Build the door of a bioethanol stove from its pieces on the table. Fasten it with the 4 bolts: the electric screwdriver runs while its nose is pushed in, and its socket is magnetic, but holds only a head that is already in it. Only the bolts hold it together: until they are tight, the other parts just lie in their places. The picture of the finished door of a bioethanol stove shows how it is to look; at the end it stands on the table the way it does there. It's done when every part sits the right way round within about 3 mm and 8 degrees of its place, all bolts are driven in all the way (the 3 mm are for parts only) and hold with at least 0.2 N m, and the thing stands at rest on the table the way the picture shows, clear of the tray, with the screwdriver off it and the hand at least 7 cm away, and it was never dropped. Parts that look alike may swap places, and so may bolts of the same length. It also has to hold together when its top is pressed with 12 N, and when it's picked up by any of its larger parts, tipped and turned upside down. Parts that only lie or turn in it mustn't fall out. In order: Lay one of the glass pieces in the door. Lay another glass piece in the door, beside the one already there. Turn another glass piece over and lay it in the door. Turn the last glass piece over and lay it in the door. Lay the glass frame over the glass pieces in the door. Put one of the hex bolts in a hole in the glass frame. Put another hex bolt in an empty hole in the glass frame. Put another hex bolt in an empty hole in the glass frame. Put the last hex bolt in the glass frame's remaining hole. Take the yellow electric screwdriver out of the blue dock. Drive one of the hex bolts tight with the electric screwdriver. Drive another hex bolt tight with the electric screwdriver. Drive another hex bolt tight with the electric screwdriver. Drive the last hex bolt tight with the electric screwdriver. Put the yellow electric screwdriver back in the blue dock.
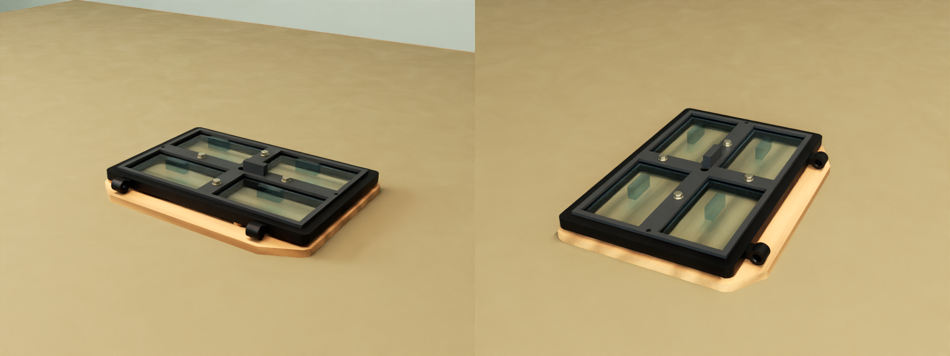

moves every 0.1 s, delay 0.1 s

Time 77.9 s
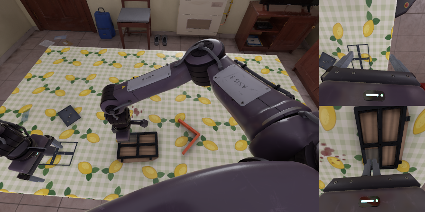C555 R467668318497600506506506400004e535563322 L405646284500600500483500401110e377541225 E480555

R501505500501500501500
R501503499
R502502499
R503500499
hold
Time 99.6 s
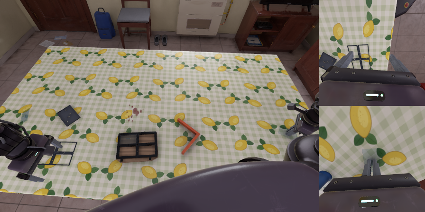C555 R664675327500600500558500581005e623555283 L404646284500600500483500401110e376541225 E480555

hold
hold
hold
hold
hold
R499499499
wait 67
R500497499
R499494499
R496489499
R492484498
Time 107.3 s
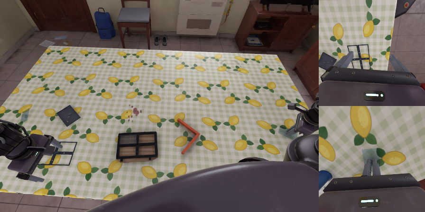C555 R663673327500600500558500581005e624554281 L404646284500600500483500401110e376541225 E480555

R482482498500498500500
R473483498500497500500
R464486498500496500500
R457489497500495500500
R453492496500495500500
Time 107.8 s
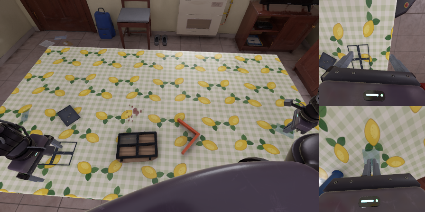C555 R650665327500600500554500584005e628548271 L404646284500600500483500401110e376541226 E480555

R452493495500495500500
R452493495500494501500e502500491
R452493496499494501500
R452494497499495500500
R452494497500495500500
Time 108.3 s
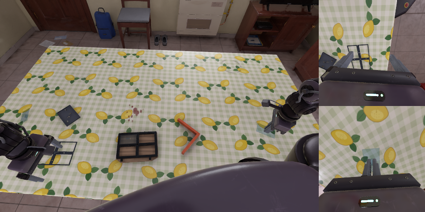C555 R624661325500600500545500589005e629547266 L404645284500600500483500401110e376541226 E480555

R451495496500495501500
R451496497500495501500
R451496497500494500500
R452495498500494500500
R452495498500495500500
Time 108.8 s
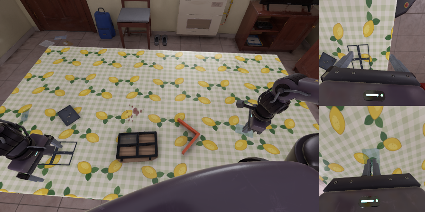C555 R597659324500600500535500594005e628548272 L404646284500600500483500401110e376541226 E480555

R452495497500495500500
R451497497500494500500
R450499497500494501500
R450499498500495500500
R451499498500495500500e479510537
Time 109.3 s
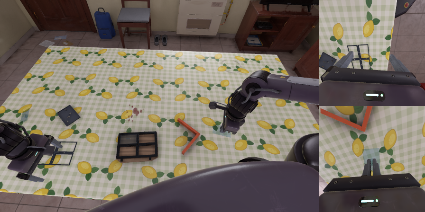C555 R570658323500600500525500597005e622554287 L404646284500600500483500401110e377541225 E480555

R452499497500494500500
R452499497500494500500
R451500496500495501500e469511536
R451499497500495501500
R451498498500494500500
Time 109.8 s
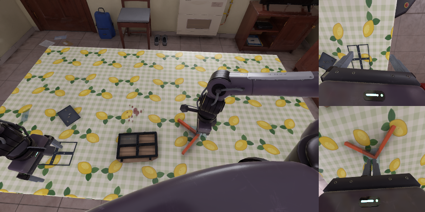C555 R543657322500600500515500599005e607558306 L404645284500600500483500401110e377540225 E480555

R451499497500494500500
R452501497500495500500
R452502497500495500500
R451503498500495501500
R452503498501495501500e452504516
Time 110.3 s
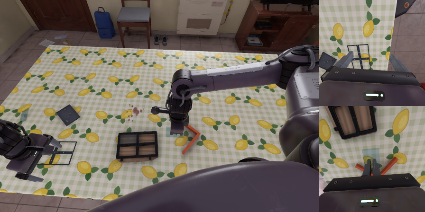C555 R516658321500600500505500600005e583564320 L404645284500600500483500401110e377540225 E480555

R454504497501494500500e449496515
R456505496500495500500
R463507497500496500500
R472507498500497501500
R483507499500498501500
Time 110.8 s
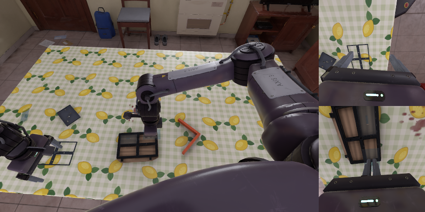C555 R493662319500600500496500600005e560566324 L405646284500600500483500401110e377540225 E480555

R493506500
R499504500
hold
R502500499
hold
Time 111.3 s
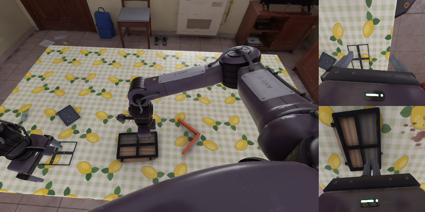C555 R489664319500600500495500600005e558567324 L405645284500600500483500401110e377540225 E480555

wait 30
R501500500501500500500
R503504500503499499500
R504507500505499498500
R504509500506500497500e490501499
R504509500505500498500
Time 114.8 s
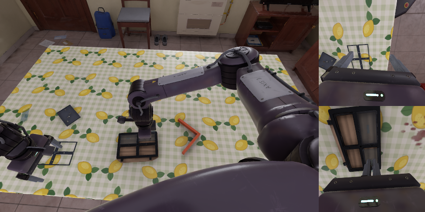C555 R490667320502600505494495600005e555568324 L405646284500600500483500401110e377540225 E480555

R502506500503500499500
R501504500
R500502499
R499501499
R499500499
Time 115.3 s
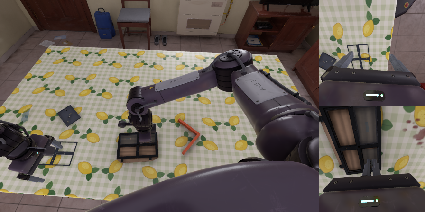C555 R490671320504600508494492599005e554570323 L405646284500600500483500401110e377541225 E480555

R499499499
R500499499500500502500
R501500499500500503500
R501500498500500503500
R501500498500500502500
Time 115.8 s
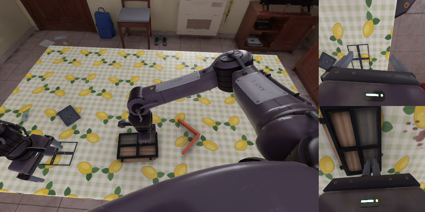C555 R490671320501600508494492599005e556570323 L405646284500600500483500401110e377541225 E480555

R501500497
R502500496500500501500
hold
R503500497499499500500
R503500497498499500500
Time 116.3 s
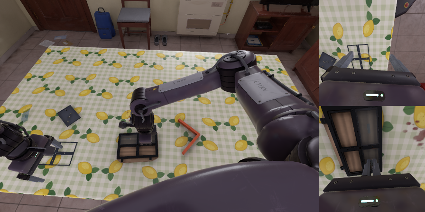C555 R490671319499600509494491599005e557570323 L405646284500600500483500401110e377541225 E480555

hold
R503501497497500500500
R503501497496500499500
R503502497496500499500
R502502498496500500500
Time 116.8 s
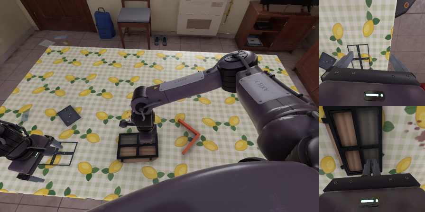C555 R490671319499600504494495600005e557570323 L405646284500600500483500401110e377541225 E480555

R502502498497500500500
R502501498498500500500
R502501499
hold
R502501499
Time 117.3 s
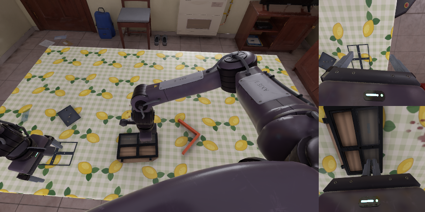C555 R490672319499600501494499600005e557571323 L405646284500600500483500401110e377541225 E480555

hold
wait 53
R502501499500500500521
hold
hold
hold
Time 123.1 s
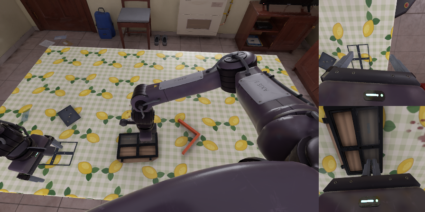C555 R490672319499600501494499600011e557571323 L405646284500600500483500401110e377541225 E480555

hold
hold
hold
hold
R501500498
R501498498
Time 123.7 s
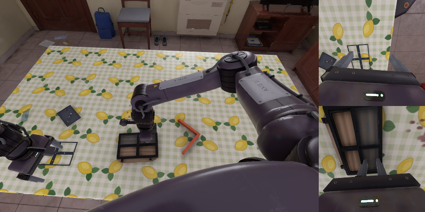C555 R490672319499600501494499600025e557571323 L405646284500600500483500401110e377541225 E480555

R501493499
R501486500
R501481499
R501477499
R502477500e500486504
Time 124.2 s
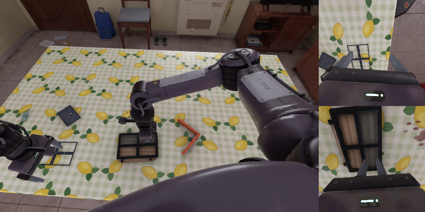C555 R490665319499600501494499600026e559567324 L405646284500600500483500401110e377541225 E480555

R501482500
R501488499e497489502
R501494499
hold
hold
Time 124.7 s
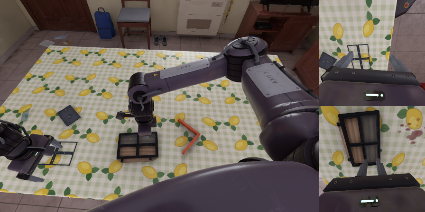C555 R490658319500600501494499600026e559562325 L405646284500600500483500401110e377541225 E480555

hold
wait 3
B501504499
B504511497
B507518495
B509525494
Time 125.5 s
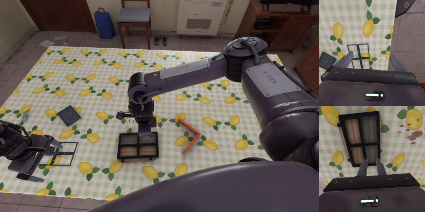C555 R489658319499600501494499600026e556562325 L404645284499600500483500401110e374541226 E480555

B511532493
B513538491
B515543490
B517547489
B518551487
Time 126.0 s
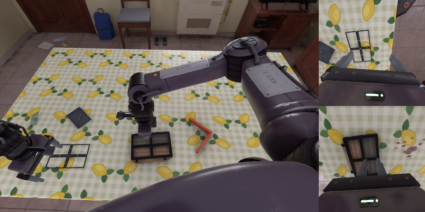C555 R490658319499600501494499600026e556562325 L404646284500600500483500401110e374541226 E480555

B520555486
B521558486
B521561486
B522562485
R501499499 B522562485
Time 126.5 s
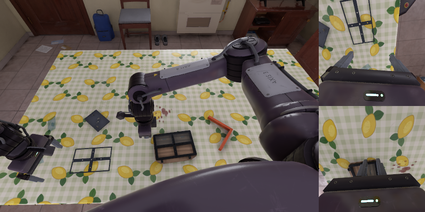C555 R490658319499600501494499600026e555562325 L404646284500600500483500401110e373541226 E480555

B522561485
B522560485
B521557486
B519554487
B518551487
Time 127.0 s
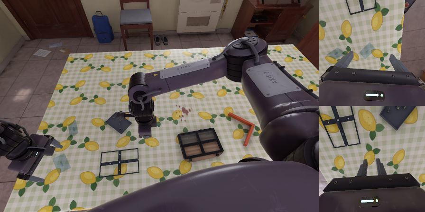C555 R491658319500600501494499600026e557562325 L405646284500600500483500401110e375541226 E480555

R502499499500500500500 B517547488
B515542490
B513536492
B510530493
B508524494
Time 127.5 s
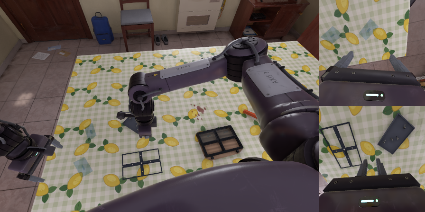C555 R491658319500600501494499600026e559562325 L405646284500600500483500401110e377540226 E480555

B506517495
B504510497
hold
hold
hold
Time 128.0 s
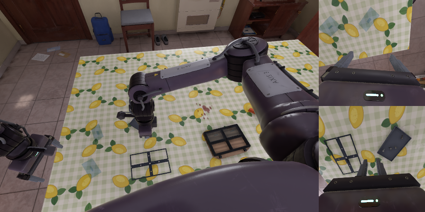C555 R491658319500600501494499600026e560562325 L405646284500600500483500401110e378540225 E480555

hold
hold
hold
hold
hold
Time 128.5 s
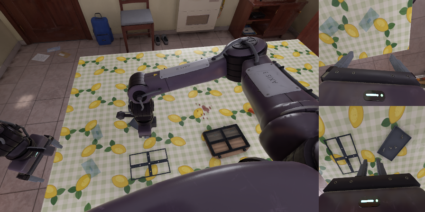C555 R490658319500600501494499600026e559562325 L405646284500600500483500401110e377541225 E480555

hold
hold
hold
hold
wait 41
R505498501 L505502500500496500500
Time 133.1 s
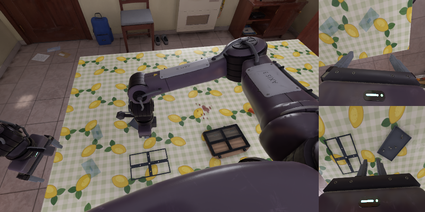C555 R490658319500600501494499600026e559562325 L405646284500600500483500401110e377541225 E480555

R510496503 L510505501500491500488e500509506
R517493507 L517509501500485500500
R523490511 L525513500500478500500
R530488514 L531516502500471500500
R536486515 L533520502500466500500
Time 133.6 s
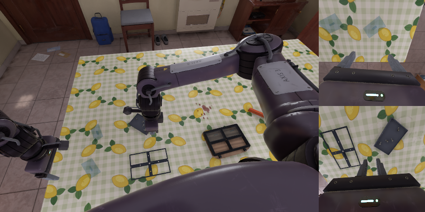C555 R500654324500600501494499600026e569559325 L415652285500600500518499402098e378545232 E480555

R538485516 L532521502500466500500
R536486515e532487492 L531520502501469500500
R531486513 L524518501501475500500
R526487511 L517516500500482500500
R518491508 L509512499500490500500
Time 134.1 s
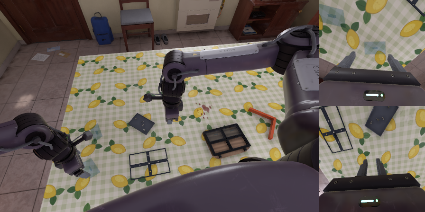C555 R518645332499600501494499600026e586552320 L428662286500600500565500424098e382553243 E480555

R511495504 L504508498500496500500
R506497502 L500504499
hold
hold
hold
hold
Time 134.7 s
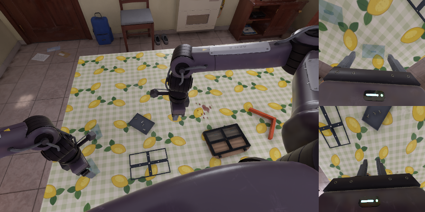C555 R521644334500600501494499600026e589551319 L429664286500600500567500426098e383555244 E480555

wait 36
L500502498
L501507496
L501511495501500500500
L501513496
L501513497
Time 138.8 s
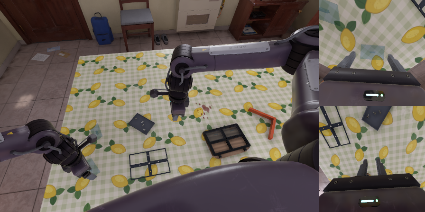C555 R521644334500600501494499600026e589551319 L430669284500600500567500426098e383557244 E480555

L501511498
L500508499
L500505499
L500502500
hold
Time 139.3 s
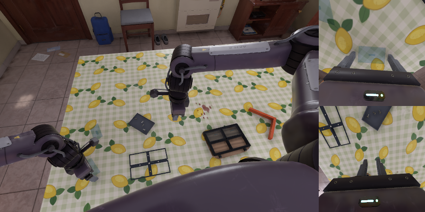C555 R521644334500600501494499600026e589551319 L430673284500600500567500426098e384559245 E480555

hold
L501499499500499500494
hold
hold
L500500499
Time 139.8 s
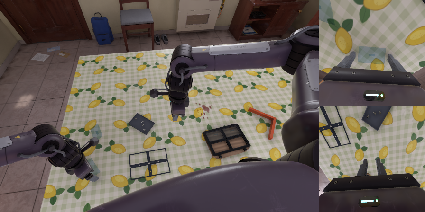C555 R521644334500600501494499600026e589551319 L430673284500600500568500427092e384559245 E480555

L500500499500500500494
hold
L500499499500500500494
hold
L500499499500500500494
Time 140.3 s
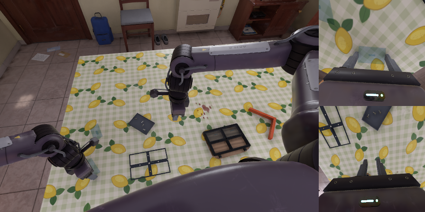C555 R521644334500600501494499600026e589551319 L430673284500600500568500427080e384559245 E480555

hold
hold
hold
L500500499501500500494
hold
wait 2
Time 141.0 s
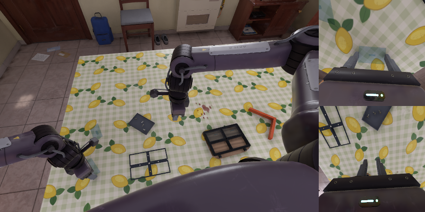C555 R521644334500600501494499600026e589551319 L430673284500600501568500427078e383559245 E480555

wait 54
L501499500
L501496499
L501493499
L502488501501498499500
L504482502503496497500
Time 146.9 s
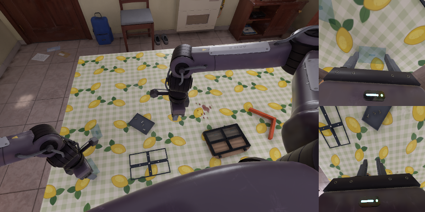C555 R521644333500600501494499600026e589551319 L430670284501600501569500427078e383558244 E480555

L508480505506491492500
L512480508509485488500
L517480512511480483500
L520482515512477478500
L522482516511476475500
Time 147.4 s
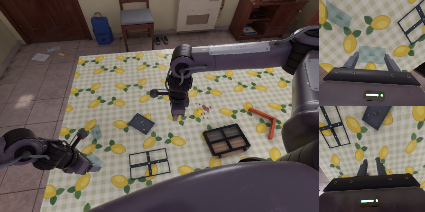C555 R521644334500600501494499600026e589551319 L438660290523595521586490451078e377557227 E480555

R500499499 L523481516510476473500
R496499498499499504500 L523481516509477472500
R490497495497498509500 L522480517508478470500e499504480
R481495491494497516500 L522480515506480468500
R473493488492496523500 L521479514504482467500
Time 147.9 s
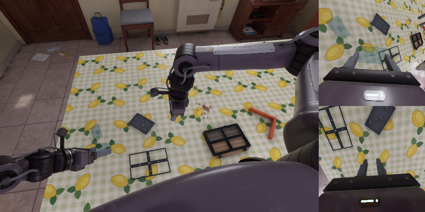C555 R516642332486599495491503600026e594552317 L450649299553568550583447485078e376559213 E480555

R465491485491495531500 L520479514503485466500
R460489483490494536500e525511481 L520478514502487465500
R459488483490493539500 L520478514501489464500
R459488484491494540500 L519479514500491464500
R460489485492496540500 L517481512499494467500
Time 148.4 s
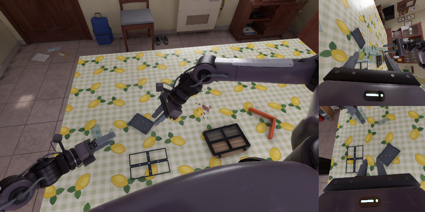C555 R494637323432568475474510596026e604560308 L460637308571524566534406498078e378569215 E480555

R461488485492496540500 L514484509499496472500
R463489485493497538500 L510488506500498480500
R465492485494499534500 L507492503500499487500
R471494487496500527500 L503495501500499493500
R478496489497500520500
